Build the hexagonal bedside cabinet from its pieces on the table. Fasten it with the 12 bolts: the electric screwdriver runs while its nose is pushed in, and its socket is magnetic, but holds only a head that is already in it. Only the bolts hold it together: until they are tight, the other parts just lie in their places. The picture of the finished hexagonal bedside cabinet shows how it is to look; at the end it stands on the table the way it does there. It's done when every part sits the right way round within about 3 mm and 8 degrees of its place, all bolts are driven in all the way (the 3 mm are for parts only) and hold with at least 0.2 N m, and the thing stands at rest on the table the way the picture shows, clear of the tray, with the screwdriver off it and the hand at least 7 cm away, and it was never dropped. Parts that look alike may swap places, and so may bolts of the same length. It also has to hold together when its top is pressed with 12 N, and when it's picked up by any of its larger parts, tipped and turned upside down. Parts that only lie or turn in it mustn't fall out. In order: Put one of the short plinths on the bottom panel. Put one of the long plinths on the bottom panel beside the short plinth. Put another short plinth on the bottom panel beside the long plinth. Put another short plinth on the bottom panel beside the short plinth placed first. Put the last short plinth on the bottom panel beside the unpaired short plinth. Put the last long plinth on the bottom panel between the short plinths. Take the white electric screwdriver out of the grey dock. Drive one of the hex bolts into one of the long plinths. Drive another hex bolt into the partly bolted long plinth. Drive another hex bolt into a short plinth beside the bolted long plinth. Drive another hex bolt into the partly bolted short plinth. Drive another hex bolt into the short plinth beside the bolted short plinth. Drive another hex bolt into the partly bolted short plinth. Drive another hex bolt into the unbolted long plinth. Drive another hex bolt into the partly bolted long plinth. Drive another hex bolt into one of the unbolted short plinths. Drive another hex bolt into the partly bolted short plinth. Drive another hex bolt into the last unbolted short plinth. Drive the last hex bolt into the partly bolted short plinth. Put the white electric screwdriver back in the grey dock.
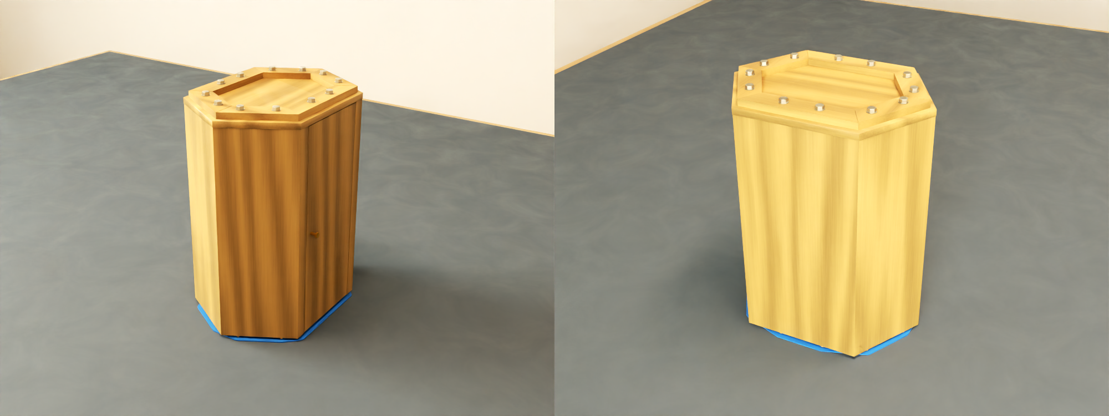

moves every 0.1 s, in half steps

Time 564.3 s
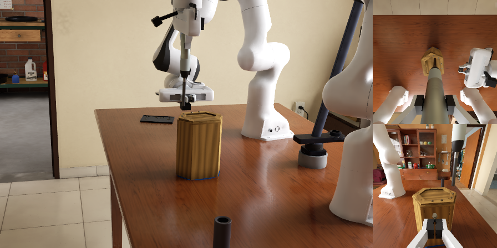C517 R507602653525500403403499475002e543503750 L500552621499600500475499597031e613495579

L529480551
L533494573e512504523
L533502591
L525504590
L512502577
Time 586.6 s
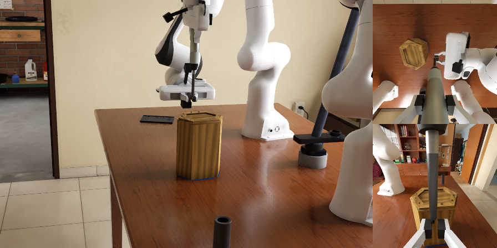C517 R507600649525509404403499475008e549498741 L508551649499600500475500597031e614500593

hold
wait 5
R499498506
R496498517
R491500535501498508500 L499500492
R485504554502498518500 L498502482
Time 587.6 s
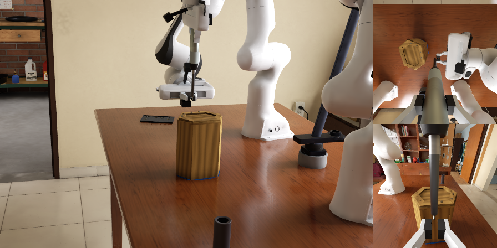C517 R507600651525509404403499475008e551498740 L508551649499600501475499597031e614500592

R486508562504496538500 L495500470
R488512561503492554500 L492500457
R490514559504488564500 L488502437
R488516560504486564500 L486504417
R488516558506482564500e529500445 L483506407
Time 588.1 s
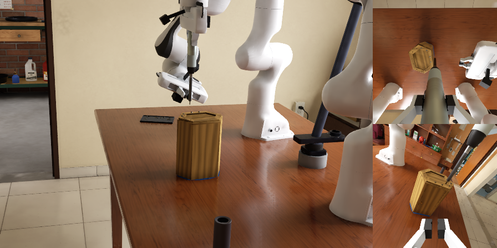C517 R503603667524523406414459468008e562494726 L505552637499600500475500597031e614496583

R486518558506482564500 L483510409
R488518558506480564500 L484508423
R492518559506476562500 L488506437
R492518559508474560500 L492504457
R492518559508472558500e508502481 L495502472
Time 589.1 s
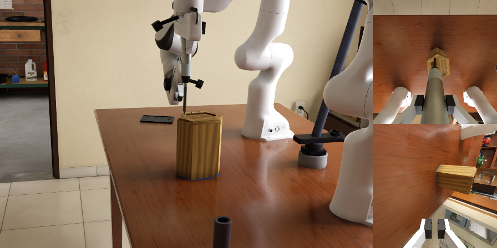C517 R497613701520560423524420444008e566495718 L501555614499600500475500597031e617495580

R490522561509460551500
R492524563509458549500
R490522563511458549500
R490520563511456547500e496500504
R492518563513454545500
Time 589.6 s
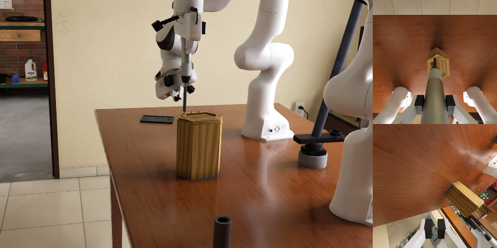C517 R494619718516574435575448459008e565495721 L501555614499600500475500597031e616495580

R494518561512452543500
R494520561512450541500
R494522561512448539500
R494524561514448537500
R492524559516446535500
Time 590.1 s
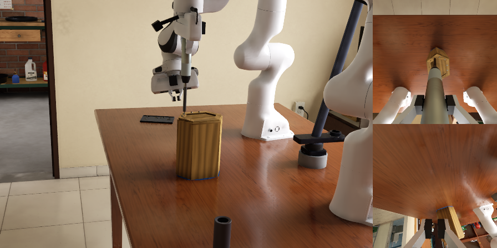C517 R493624734513586451599485499008e563494727 L501555614499600500475500597031e616495580

R490524559515446533500
R490524557515444533500
R490526559515444531500
R492526559517442526500
R494528561517442524500
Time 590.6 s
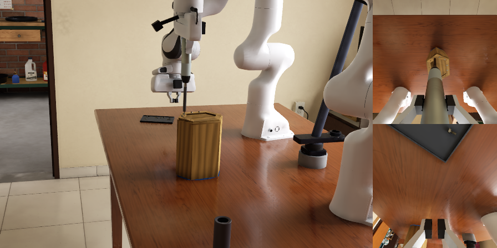C517 R490629749509594466589508544008e560495739 L501555614499600500475500597031e617495580

R492532559516440522500
R490536557518440520500e490516581
R487536554518440518500
R489536551518440518500
R491542549520438514500
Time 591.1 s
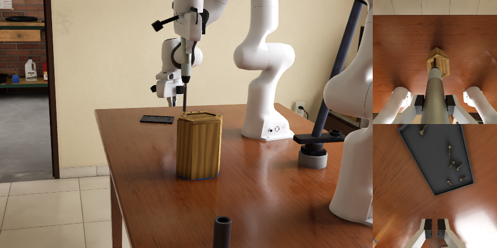C517 R488639766504599487544510589008e557499758 L501555614499600500475500597031e617495580

R494548545519440512500
R493552535515452509500
R492554523511466505500
R495546511506482503500
R500534504
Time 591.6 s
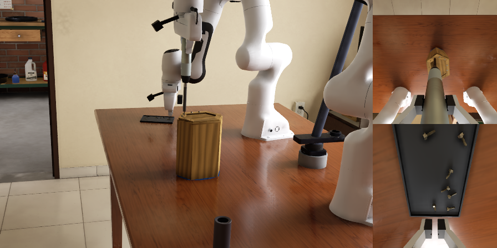C517 R486651774500600500506500600008e548507769 L501555614499600500475500597031e617495580

R502516500
hold
R500500500502500500500
hold
hold
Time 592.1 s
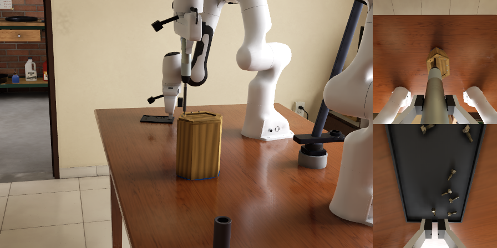C517 R486654774500600500505500600008e546509770 L501555614499600500475500597031e616495580

hold
hold
hold
hold
hold
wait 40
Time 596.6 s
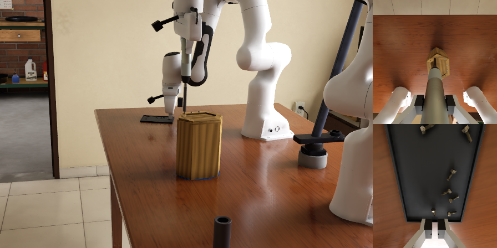C517 R486654774500600501506499600008e546509770 L501555614499600500475500597031e616495580

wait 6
R500498500
R498494500500498500500
R498490500500492500500
R498492500500480500500
R500498500500472500500
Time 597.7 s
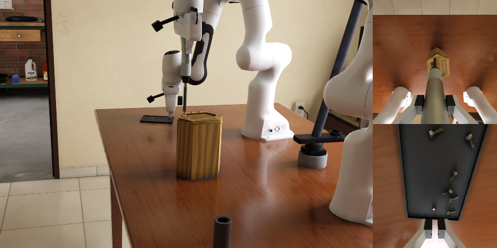C517 R486652774500600501496499600008e548508769 L501555614499600500475500597031e616495580

R500506498500478500500
R500510498
R498508498500498500500
hold
hold
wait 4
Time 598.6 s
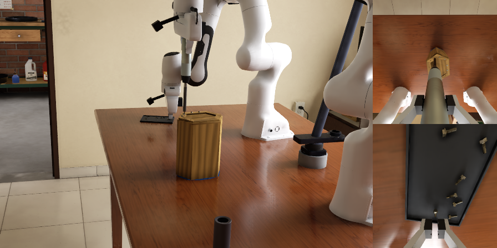C517 R486654774500600501489499599008e547509771 L501555614499600500475500597031e616495580

hold
hold
hold
hold
hold
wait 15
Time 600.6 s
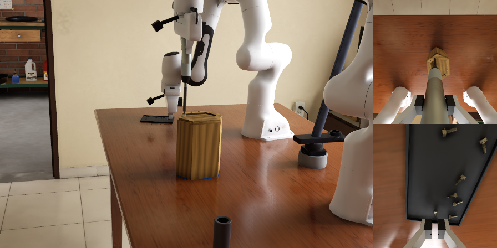C517 R486654774500600501489499599008e547509771 L501555614499600500475500597031e616495580

hold
hold
hold
hold
hold
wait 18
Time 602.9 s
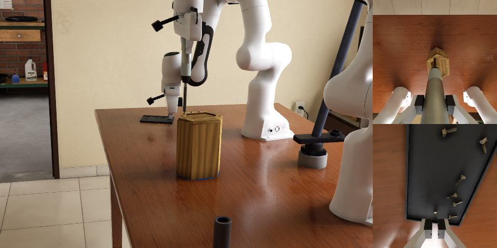C517 R486654774500600501489499599008e547509771 L501555614499600500475500597031e616495580

hold
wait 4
R500496500
R500492500500502500500
R500490500500512500500
R500494500500526500500
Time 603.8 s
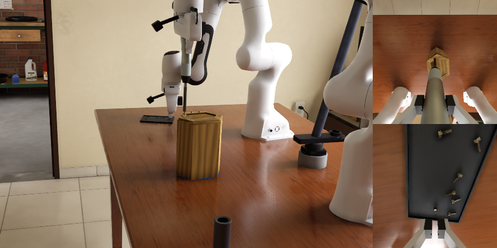C517 R486652774500600501495499600008e548508770 L501555614499600500475500597031e616495580

R498500500500528500500
R500508500500518500500
R502508500500508500500
hold
hold
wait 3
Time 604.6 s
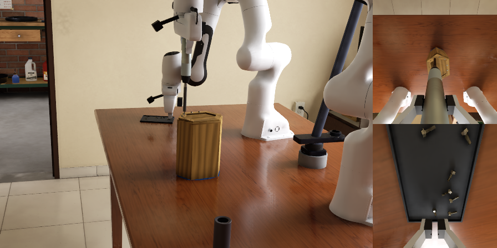C517 R486653774500600501507499600008e546508769 L501555614499600500475500597031e616495580

hold
hold
hold
hold
hold
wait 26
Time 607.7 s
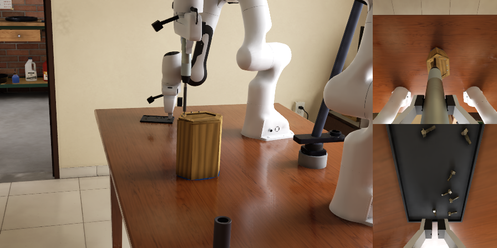C517 R486653774500600501507499600008e546508769 L501555614499600500475500597031e616495580

hold
hold
hold
hold
hold
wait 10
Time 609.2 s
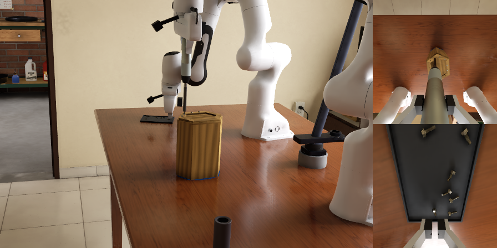C517 R486653774500600501507499600008e546508769 L501555614499600500475500597031e616495580

hold
hold
hold
hold
hold
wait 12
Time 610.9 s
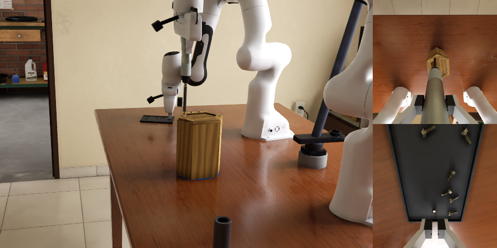C517 R486653774500600501507499600008e546508769 L501555614499600500475500597031e616495580

hold
hold
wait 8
R500502500
R500506500 L500502502
R500510500500498500500 L500504502
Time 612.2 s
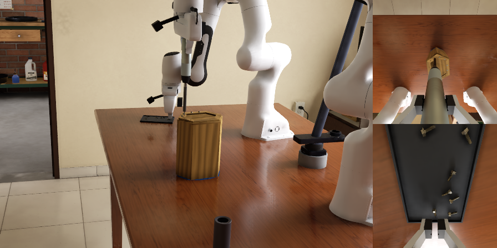C517 R486653774500600501507499600008e546509769 L501555614499600500475500597031e616495580

R500510500 L502506502
R500510500 L502504500
R500508498 L500506500
R500506498 L500510500
L500510500
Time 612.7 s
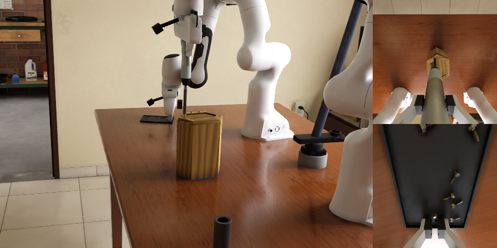C517 R486656773500600501506499600008e544510770 L501557615499600500475500597031e616495580

R500502500 L500506500
R500502500
hold
R502502500
hold
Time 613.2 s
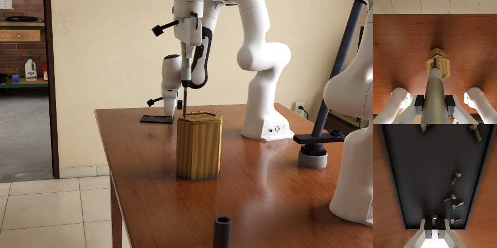C517 R486657773500600501506499600008e544511771 L501558615499600500475500597031e616495580

hold
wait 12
L500500500
R498500502 L500502500
L500506500
R500498502 L500508502
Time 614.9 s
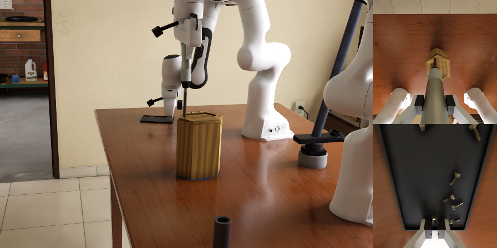C517 R486657774500600501506499600008e544511771 L501559615499600500475500597031e616495580

R500498500498500500497 L500508502
L500508500
R500502500500500500500 L500508500
R500500500500500500507
R500500500500500500497 L502508502
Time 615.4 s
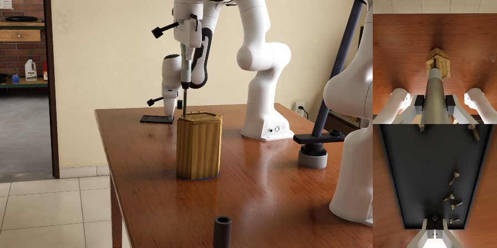C517 R486656774500600500506500600003e544511771 L501560615499600500475500597031e616495579

hold
R500500498500500500497
R500500500
hold
L502506500
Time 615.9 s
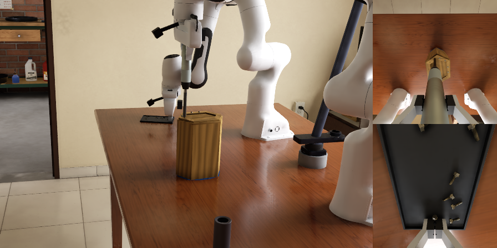C517 R486656774500600500506500600002e544511771 L501560615499600500475500597031e616495580

R500500500500500500507
hold
R500498500
R500492500
R500480498500502500500
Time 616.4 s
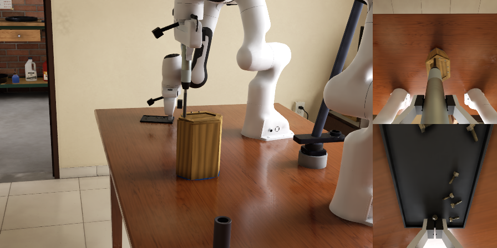C517 R486656774500600500506500600002e545510771 L501560615499600500475500597031e616495580

R502462496498510500500 L500508500
R503450490494522497500
R506448477487540493500
R508454461481554490500
R507458453479560488500 L502506500
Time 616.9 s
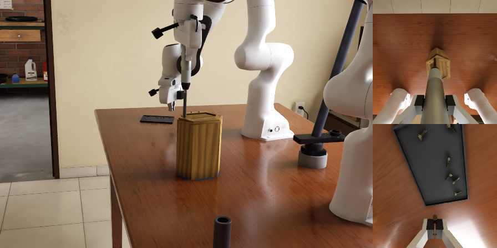C517 R487643768503599489539509592002e554502764 L501560615499600500475500597031e616495579

R505460451480560486500
R505462447480560482500 L502508500
R507466445482560480500
R506470443482560478500
R508472441481560476500
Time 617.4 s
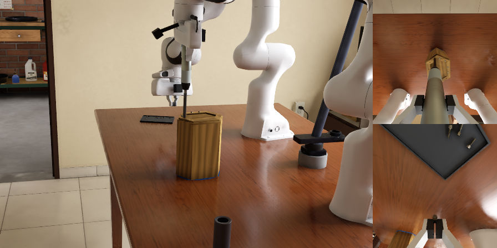C517 R489634753507595470583511554002e559497751 L501560615499600500475500597031e616495580

R510472439483558472500
R510472439483556470500
R510472439483556468500
R508472441484556465500
R508474441486554463500
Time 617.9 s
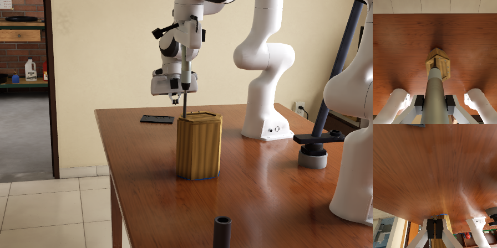C517 R492627737512587452599488504002e561495737 L501560615499600500475500597031e616495580

R508476441486552461500 Le503502506
R508476439484550461500
R510476439486550459500
R508476439487548455500e502500476
R508476443487546453500 L500508500
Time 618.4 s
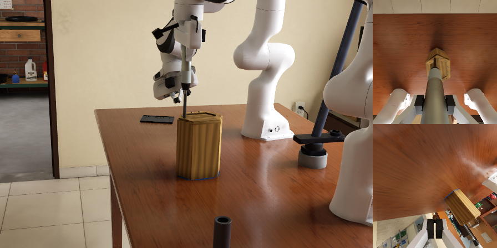C517 R494621721517574435579451464002e562494728 L501561615499600500475500597031e616495580

R509478445487544451500
R511480445489542451500
R510480443489540449500
R510478443489538447500 L502508500
R508478443488536445500
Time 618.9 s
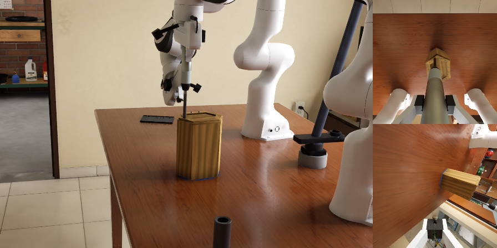C517 R497616706520559422529420448002e562494727 L501561615499600500475500597031e616495580

R508478441490534445500
R508478439492532444500
R508478439492530442500 L500506500
R510480441490528441500
R510482441492526440500
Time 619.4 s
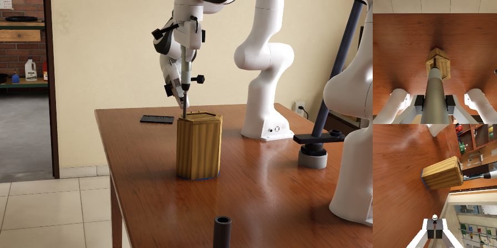C517 R499611692523543412475416452002e561494730 L501561615499600500475500597031e616495580

R512482439492524440500
R514482436492520439500e484504540
R514484438492518437500e476508559
R512484440494516436500e470514565
R510486441494514436500
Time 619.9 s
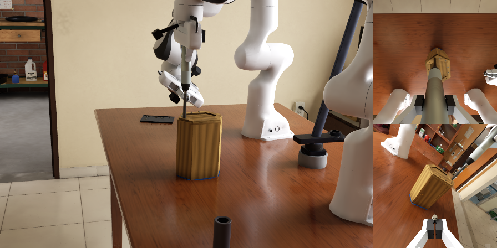C517 R503606673525521405421448468002e556496742 L501561615499600500475500597031e616495580

R510486441494512436500
R510486441494508436500
R512486440496506438500
R512490442495504450500
R511494447497502466500
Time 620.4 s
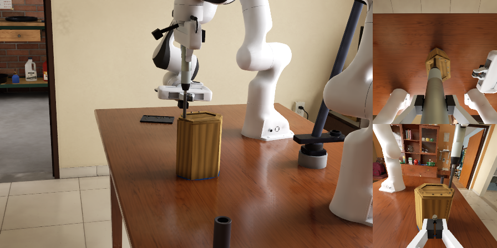C517 R506603658525502403403495475002e545503753 L501561615499600500475500597031e616495580

R510496461498500482500
R508496475
R503498490
hold
R500500500
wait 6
L500504500
